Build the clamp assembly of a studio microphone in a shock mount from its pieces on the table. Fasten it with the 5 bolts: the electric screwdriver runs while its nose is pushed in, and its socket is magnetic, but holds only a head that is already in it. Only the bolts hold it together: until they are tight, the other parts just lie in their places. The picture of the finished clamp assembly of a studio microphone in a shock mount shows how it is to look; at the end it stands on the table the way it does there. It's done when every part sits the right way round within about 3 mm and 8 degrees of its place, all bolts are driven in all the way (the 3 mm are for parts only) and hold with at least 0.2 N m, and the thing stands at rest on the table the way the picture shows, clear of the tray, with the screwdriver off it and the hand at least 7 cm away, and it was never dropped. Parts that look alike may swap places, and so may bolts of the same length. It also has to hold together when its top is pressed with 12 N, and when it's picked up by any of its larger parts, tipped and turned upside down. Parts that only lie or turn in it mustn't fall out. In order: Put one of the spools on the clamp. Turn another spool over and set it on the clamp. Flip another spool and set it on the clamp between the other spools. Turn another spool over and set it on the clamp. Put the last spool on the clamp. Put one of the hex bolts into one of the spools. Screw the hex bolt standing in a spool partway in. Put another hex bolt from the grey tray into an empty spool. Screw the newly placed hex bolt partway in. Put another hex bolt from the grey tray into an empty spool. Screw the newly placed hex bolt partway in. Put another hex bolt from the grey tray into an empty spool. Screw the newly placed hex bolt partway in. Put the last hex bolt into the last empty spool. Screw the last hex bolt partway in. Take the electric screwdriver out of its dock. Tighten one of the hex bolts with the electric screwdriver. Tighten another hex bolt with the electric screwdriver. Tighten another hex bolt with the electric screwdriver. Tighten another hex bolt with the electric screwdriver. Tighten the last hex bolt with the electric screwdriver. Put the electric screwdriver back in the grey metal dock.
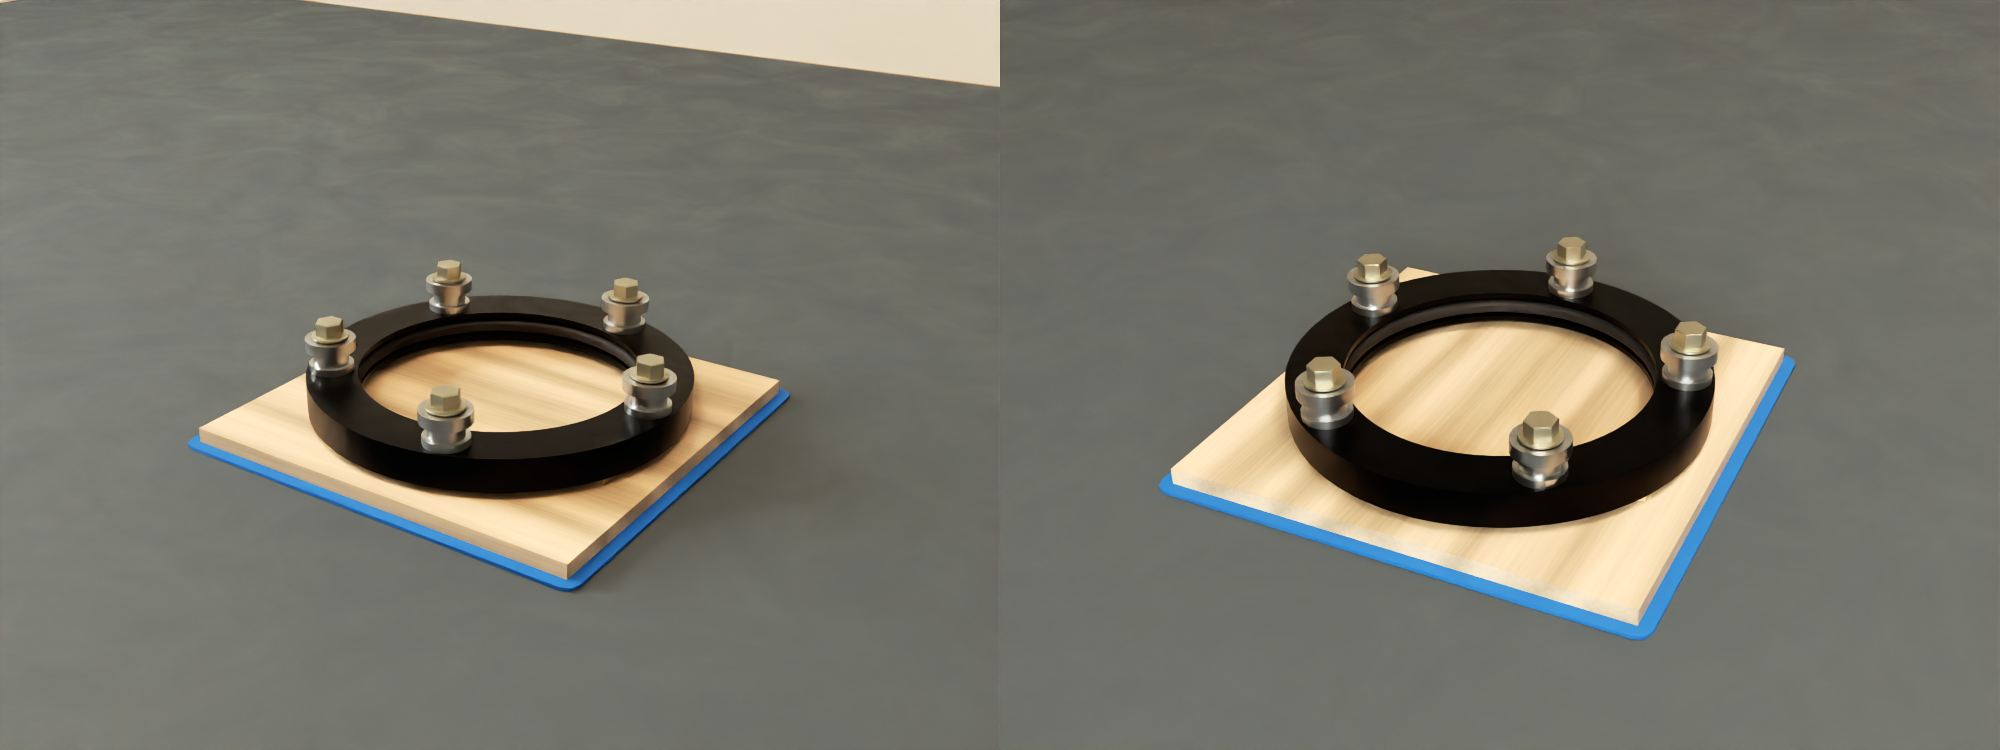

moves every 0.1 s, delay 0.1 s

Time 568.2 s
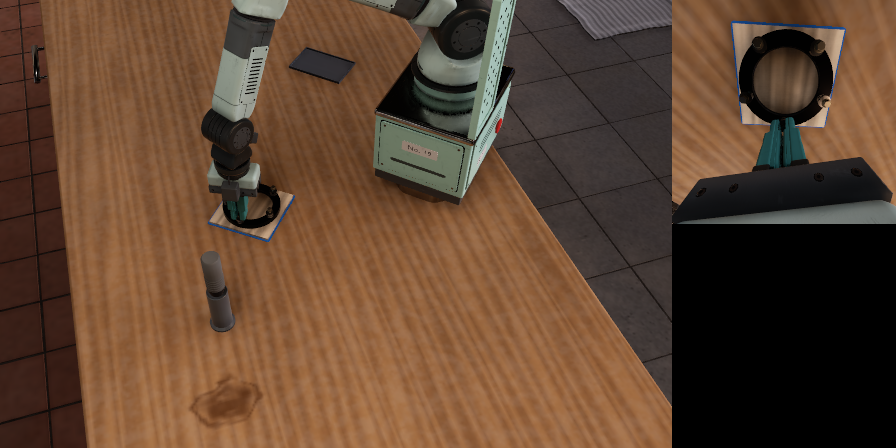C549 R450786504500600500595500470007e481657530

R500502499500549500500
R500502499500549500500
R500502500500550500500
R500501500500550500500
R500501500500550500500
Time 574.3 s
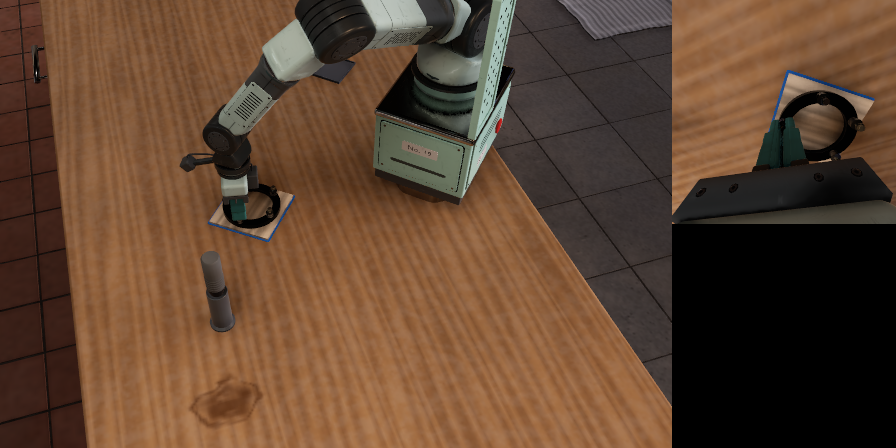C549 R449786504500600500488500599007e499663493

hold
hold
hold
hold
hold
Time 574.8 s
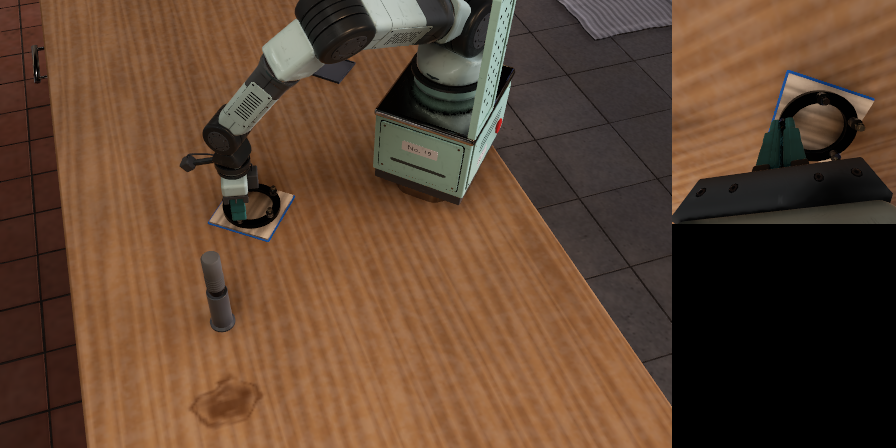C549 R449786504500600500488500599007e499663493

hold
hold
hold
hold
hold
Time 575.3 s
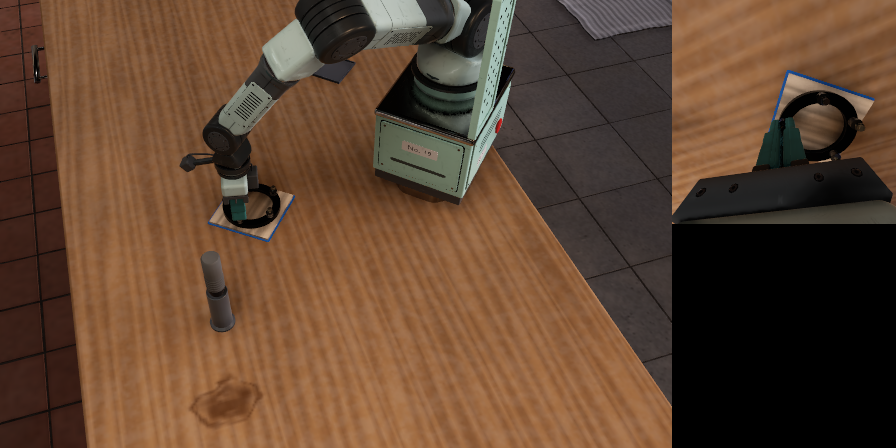C549 R449786504500600500488500599007e499663493

hold
hold
hold
hold
hold
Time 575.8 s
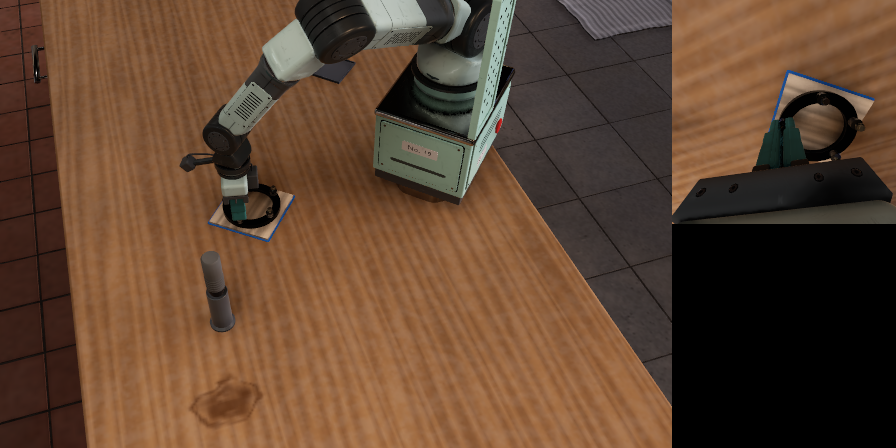C549 R449786504500600500488500599007e499663493

R500499499500500500510
hold
R501499499
hold
hold
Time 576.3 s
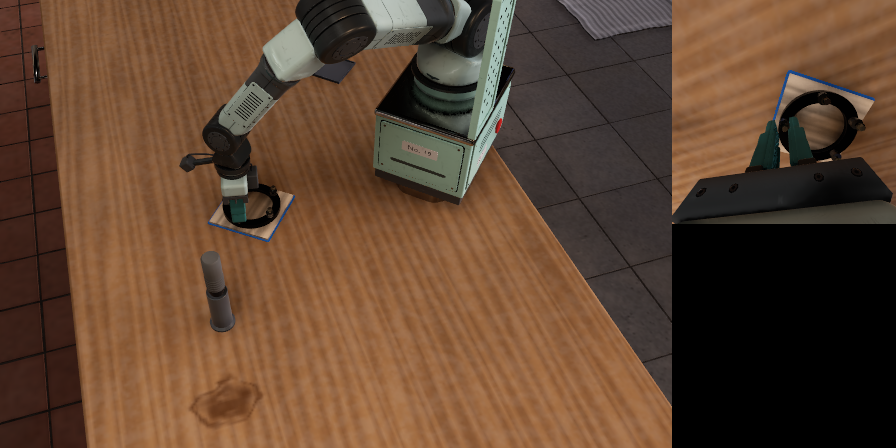C549 R450786503500600500488500599017e499663493

R500496500
R500489500500500500537
R500480500500494500500
R501472499500485500500
R501464496500476500500
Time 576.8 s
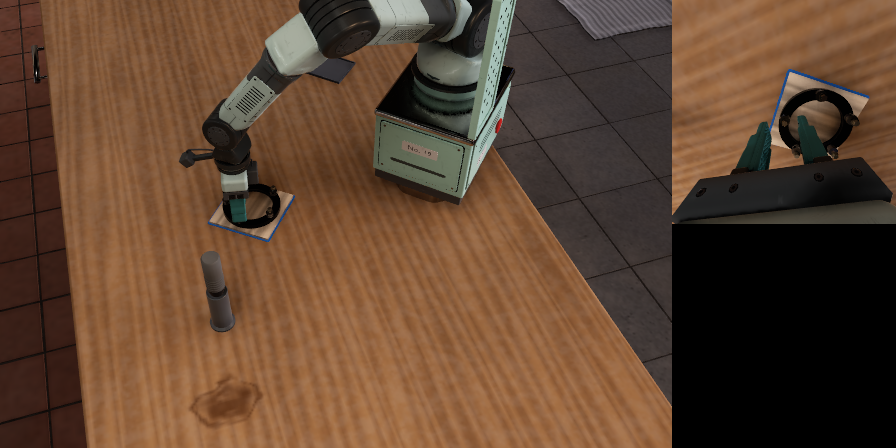C549 R450779503499600499478500598054e502657494

R500457492500470500500
R498454486501466500500
R497455482501465499500
R497457476500464499500
R497462472500465500500
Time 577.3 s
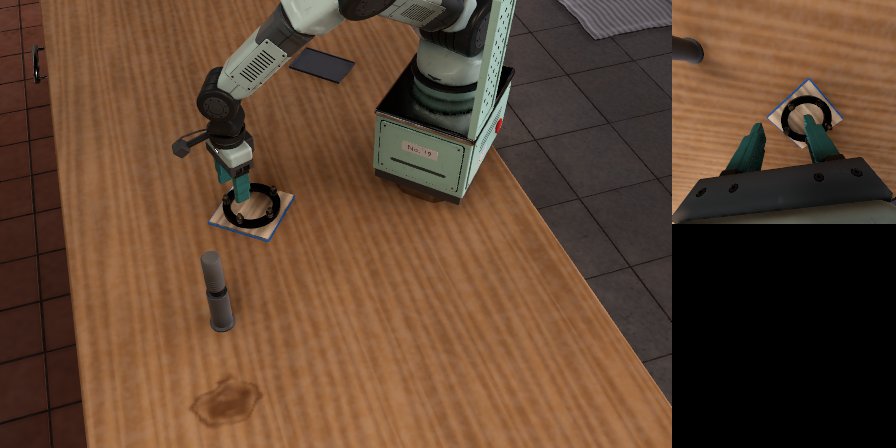C549 R449758497500600500432500573054e510643499

R498467465500464500500
R498473460501465500500
R497480455500464500500
R497490453500465500500
R497495452500465500500
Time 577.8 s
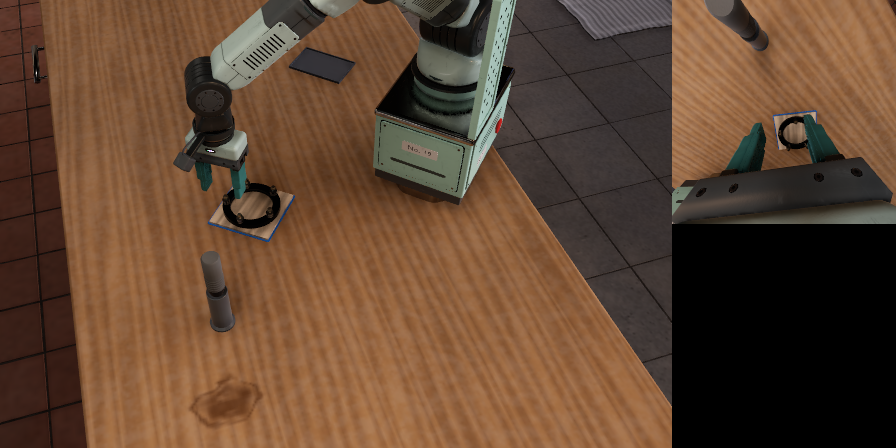C549 R448744477500600500401500517054e513642498

R497496450500465500500
R497498453500466500500
R498499455500468500500
R498499463500474500500
R497499469499478500500
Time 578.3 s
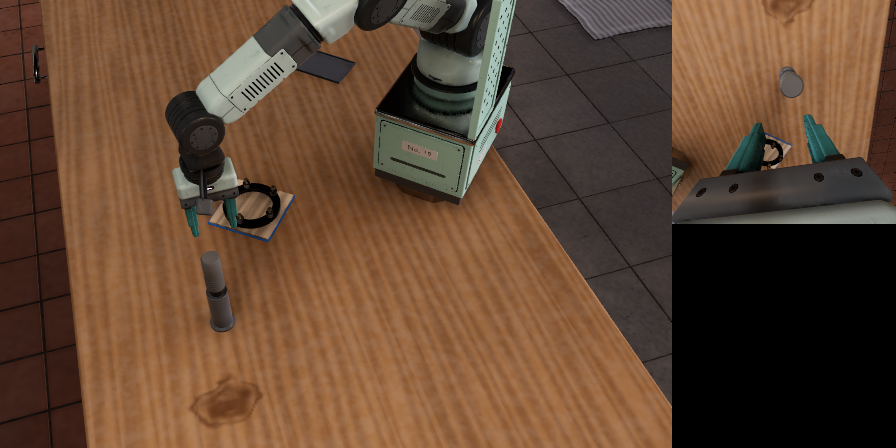C549 R447742453500600500409500458054e510651492

R497500478499484500500
R499502485500489500500
R500502493500495500500
R500502497
hold
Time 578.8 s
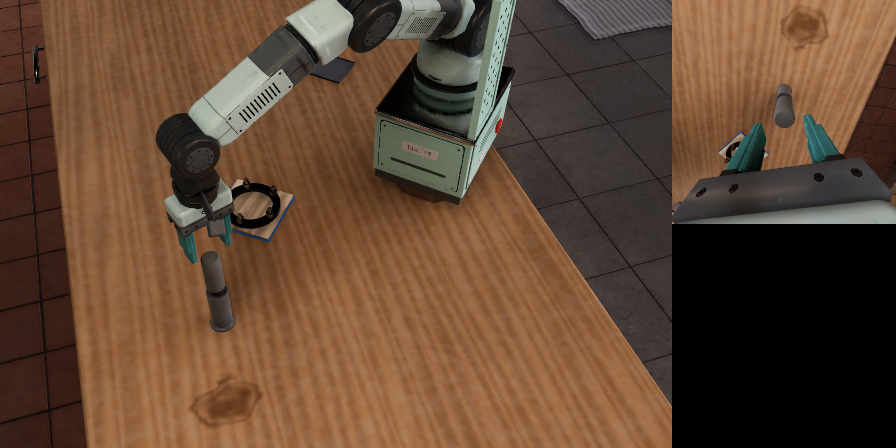C549 R446742445500600500420500439054e508656490

hold
R500500500
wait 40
R500503500
R500510499
R500519499
R501525499
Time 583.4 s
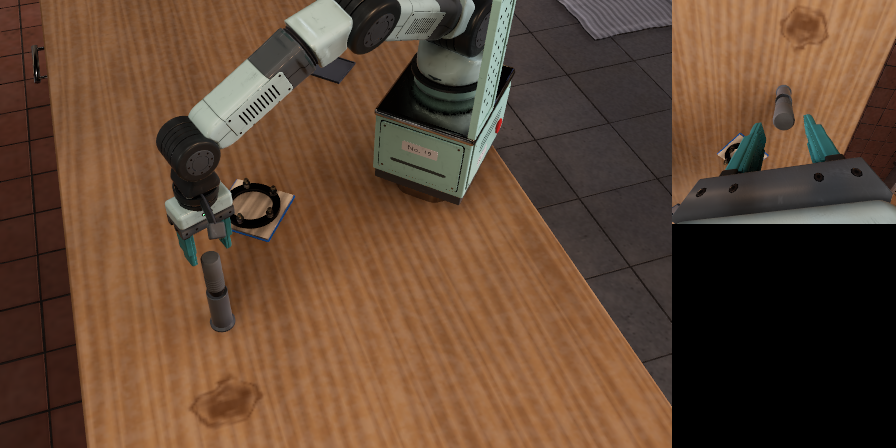C549 R446745444500600500420500440054e507658490

R501529500
R500527500
R499523500
R500518500
R500513500
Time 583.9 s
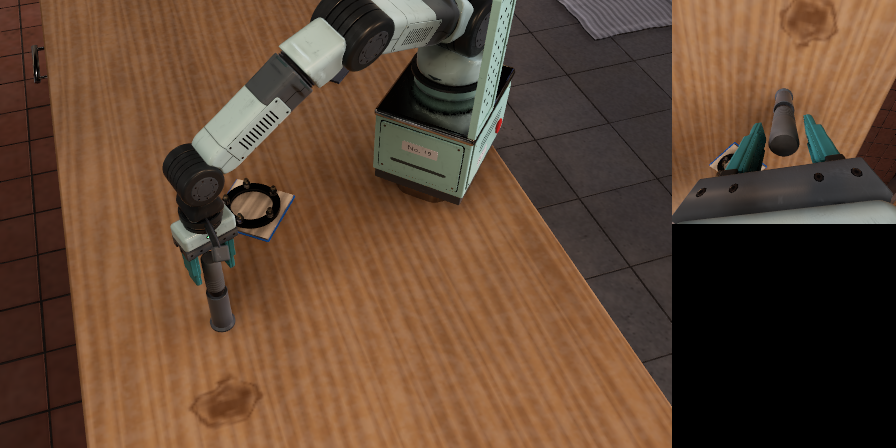C549 R446758444500600500420500440054e505664488

R500507500
R500503499500500500460
R500501500500500500460
R500500500500500500460
R500499500500500500461
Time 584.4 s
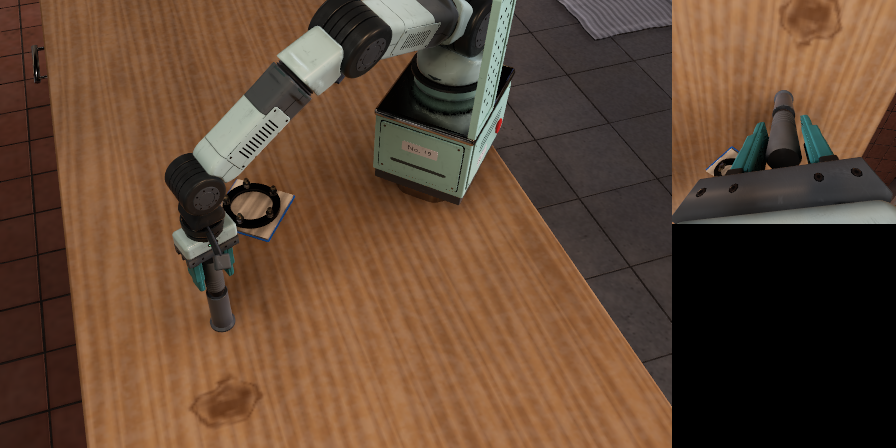C549 R446761444500600500420500440034e504665487

hold
hold
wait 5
Re496498504
hold
hold
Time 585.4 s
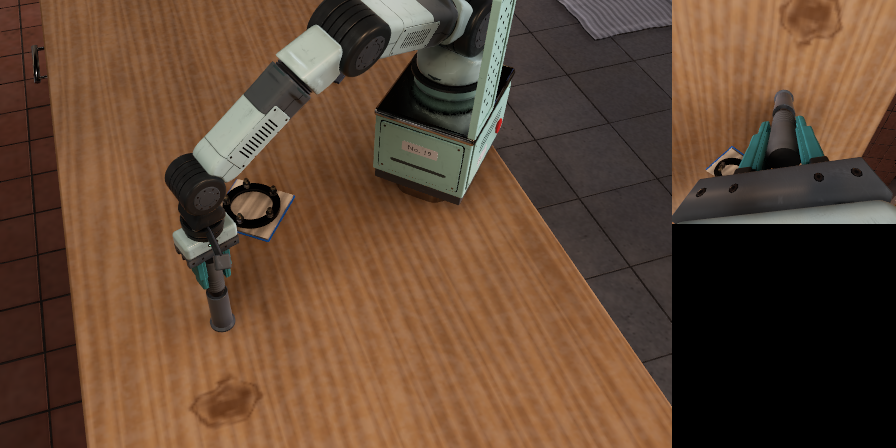C549 R446761444500600500420500440034e504665488

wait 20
R500495500
R500486500
R500475500
R499465500
R500460500
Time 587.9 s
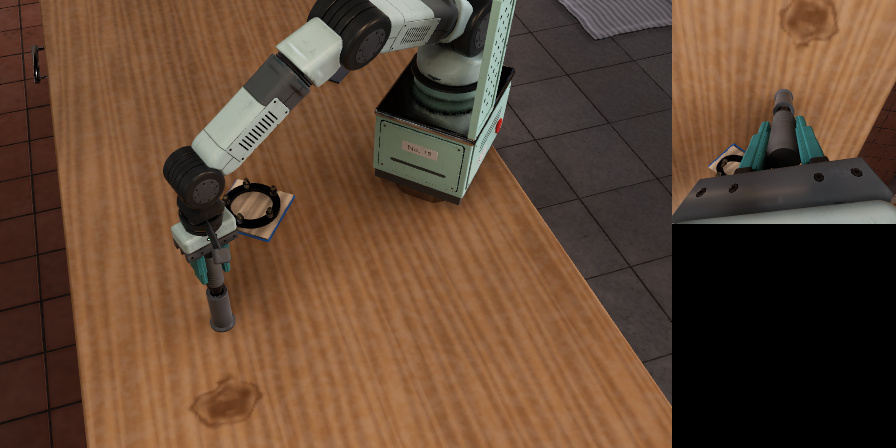C549 R446755444500600500420500440034e505660490

R500457500
R501461500
R502466502
R503472510
R504476521
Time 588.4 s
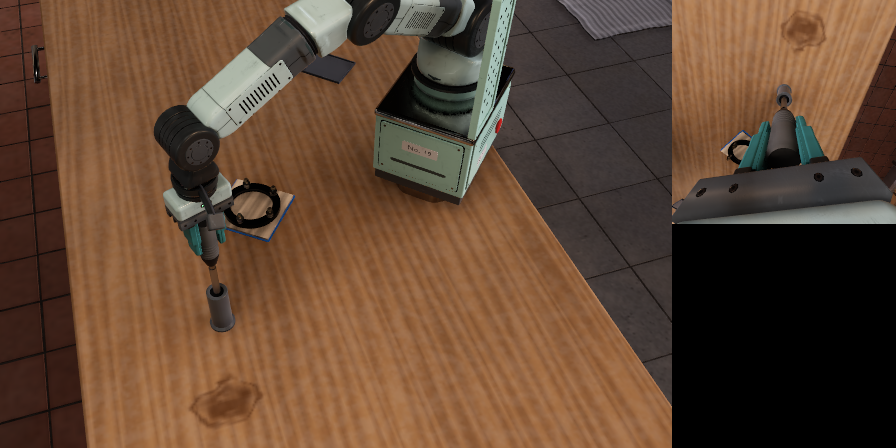C549 R446735445500600500420500440034e508651494

R506483534
R509490545
R511495551
R511497553
R510498551
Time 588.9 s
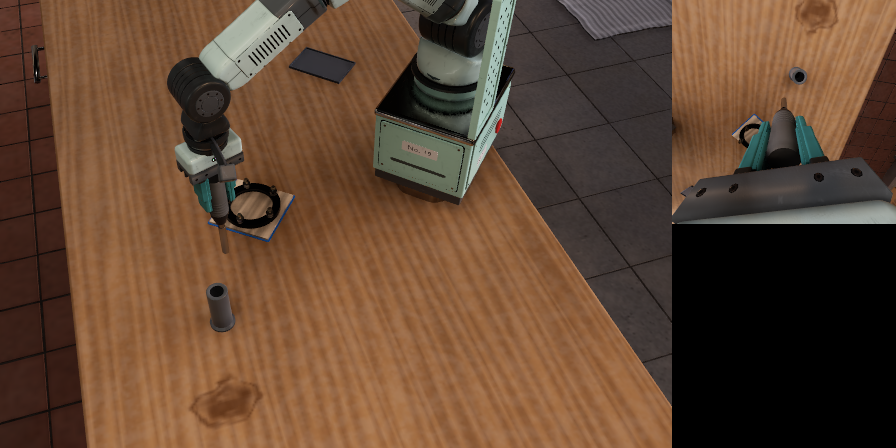C549 R451729466500600500420499440034e514635506

R510499552
R511502552
R510506553
R509512552
R509517550
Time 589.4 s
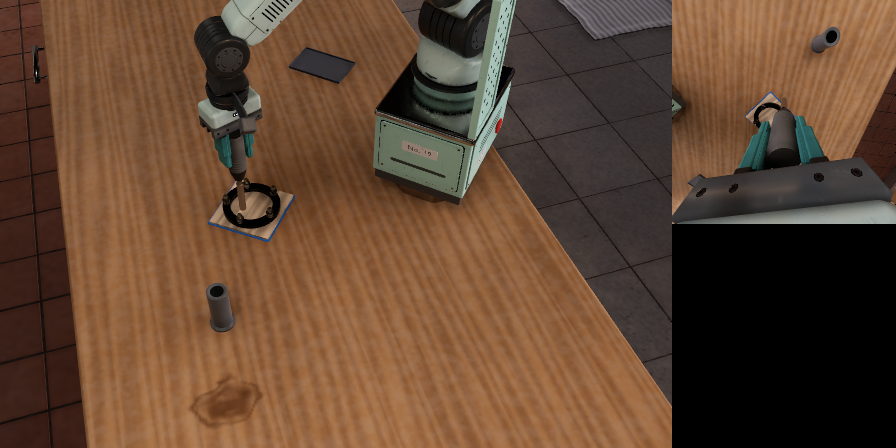C549 R456731493500600500420499440034e518625520

R509522544
R507524534
R506526524
R504525515
R502520507
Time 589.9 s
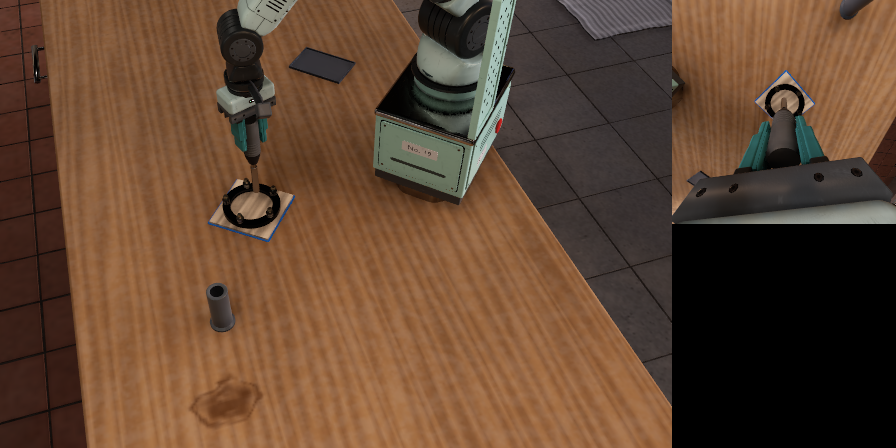C549 R459743511500600500420500440034e513626524

R500515503
R499508500
R500503500
hold
hold
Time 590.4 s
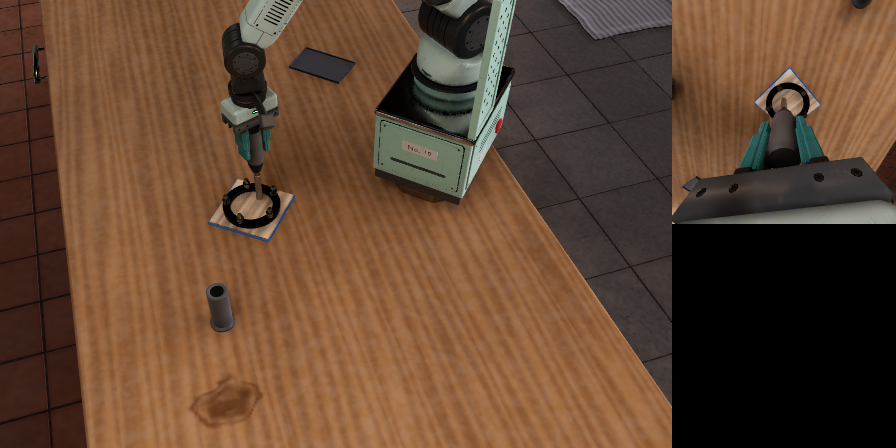C549 R460749512500600500420500440034e511628523

hold
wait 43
R503499497
R507499494
R511500491
R512501491
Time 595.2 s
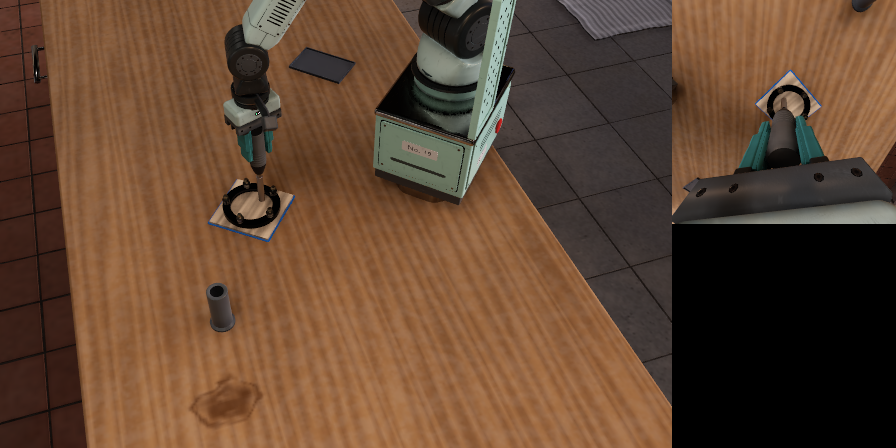C549 R462749510500600500420500440034e512627522

R509503493
R505505496
hold
hold
R500499500
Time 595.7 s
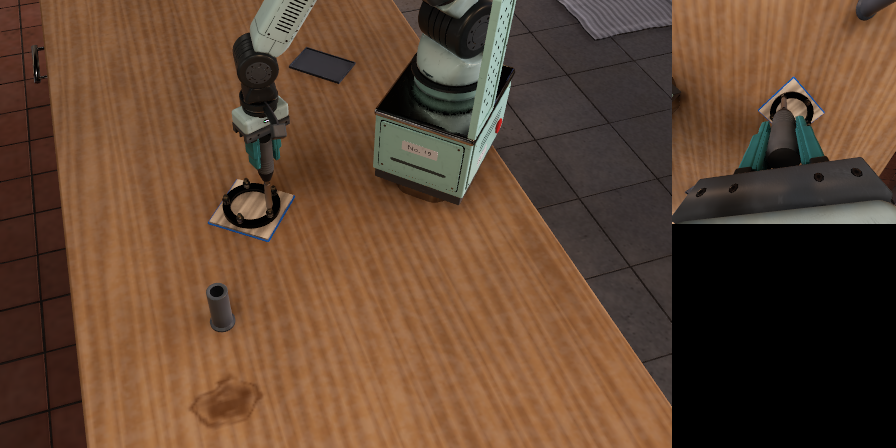C549 R465751508500600500420500440034e513627521

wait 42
R500501500
R500503500
R500504500
R500504500
R500504500
R500505500
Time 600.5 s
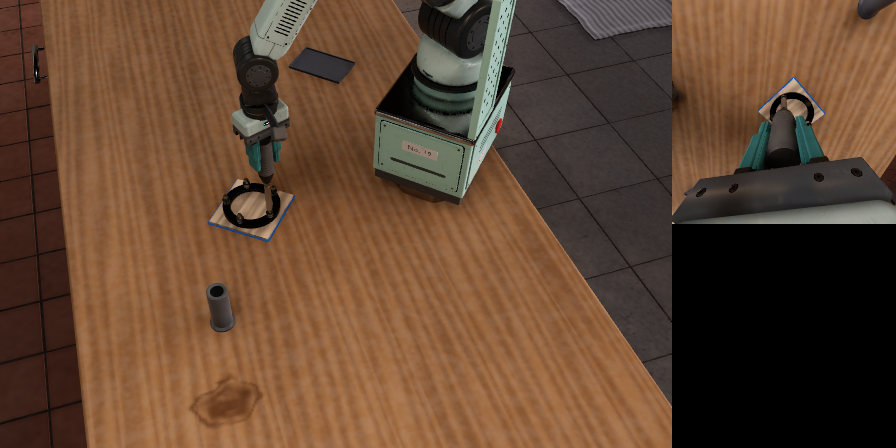C549 R465753508500600500420500440034e512628520

hold
hold
hold
R500501499
R500503499
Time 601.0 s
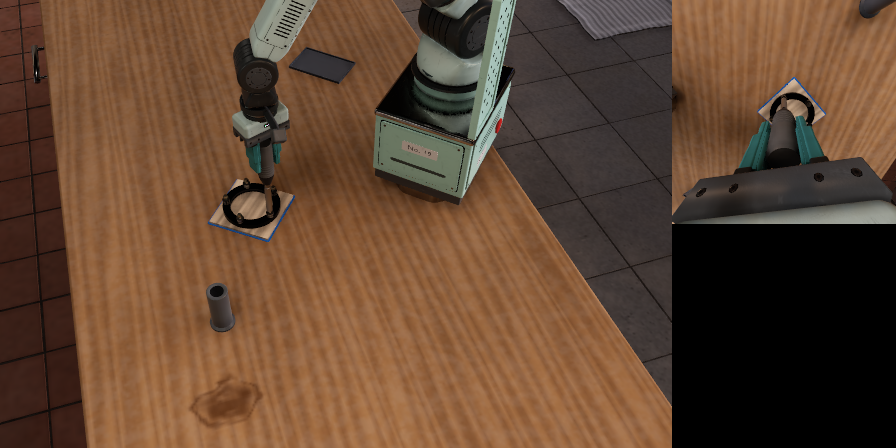C549 R465754508500600500420500440034e511629520

hold
R500503500
hold
R500503500
hold
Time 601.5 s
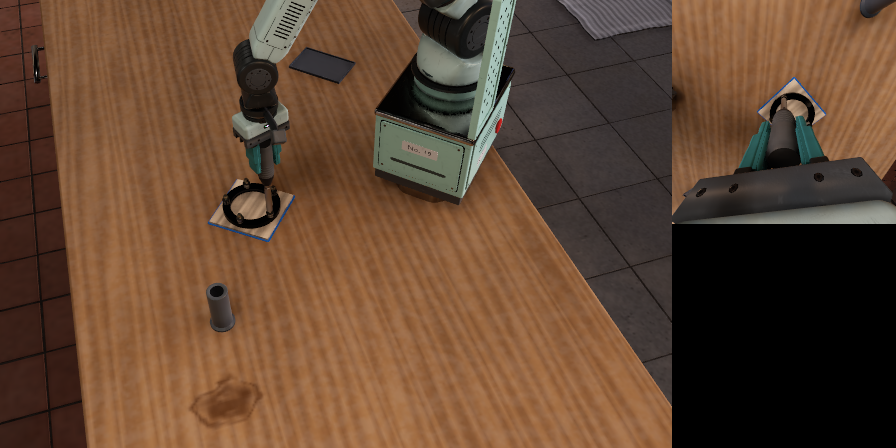C549 R465754508500600500420500440034e511629520

R500503500
R500504500
hold
hold
hold
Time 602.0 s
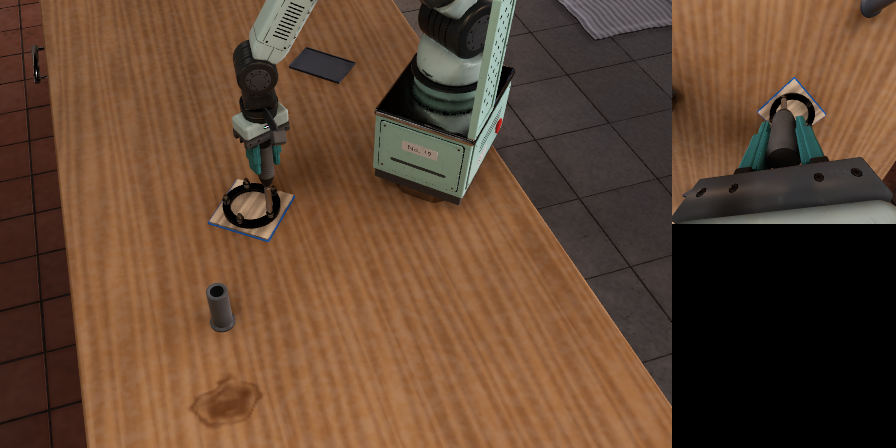C549 R465755508500600500420500440034e510629520

hold
R500503500
R500504500
hold
hold
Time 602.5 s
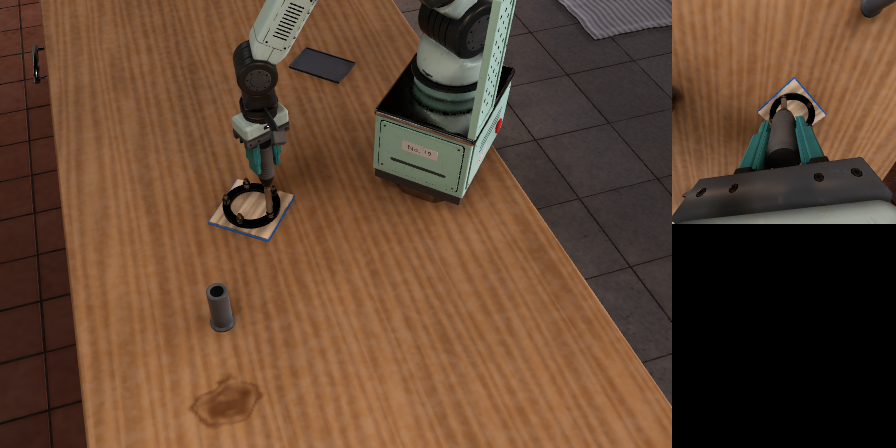C549 R465755508500600500420500440034e510629520

hold
hold
R500503500
hold
R500504500
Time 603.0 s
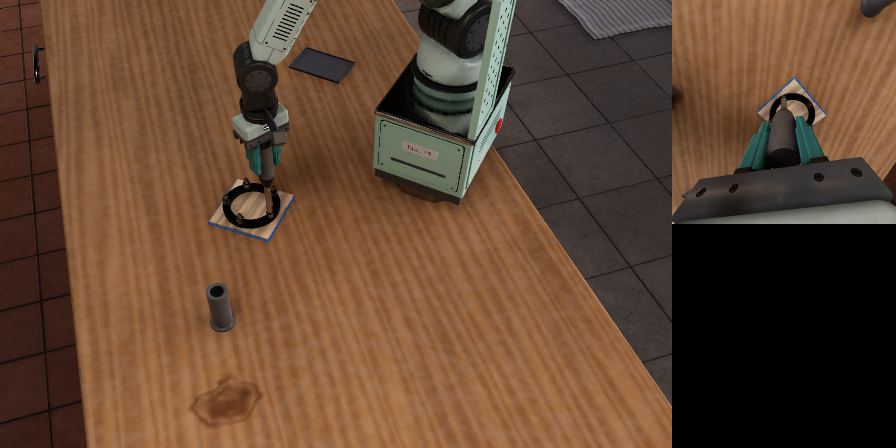C549 R465755508500600500420500440034e510630520

hold
hold
hold
hold
R500503500
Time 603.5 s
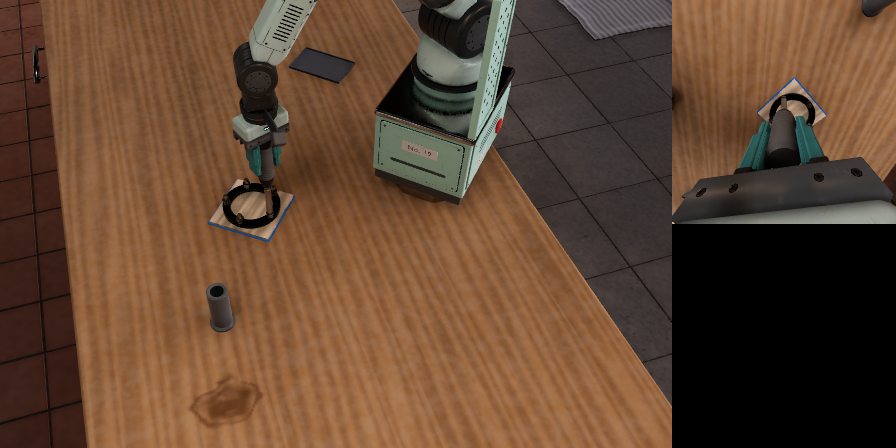C549 R465755508500600500420500440034e510630520

hold
R500503500
hold
R500503500
R500503499
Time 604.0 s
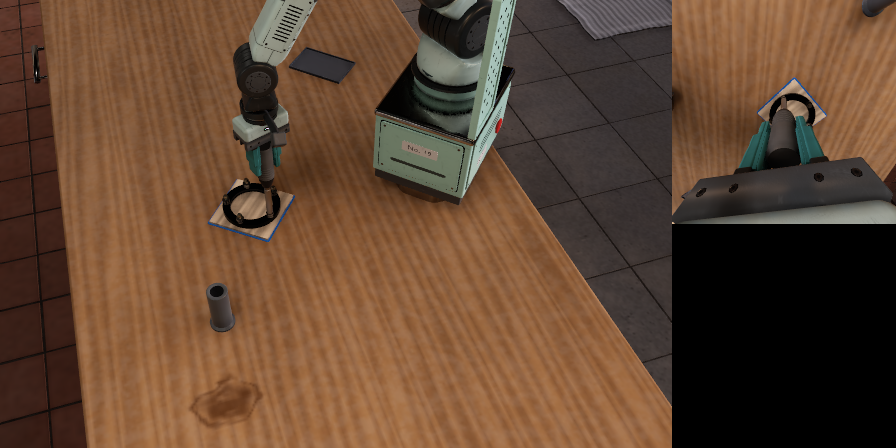C549 R465756508500600500421500439034e510630520

hold
hold
R500503500
hold
hold
hold
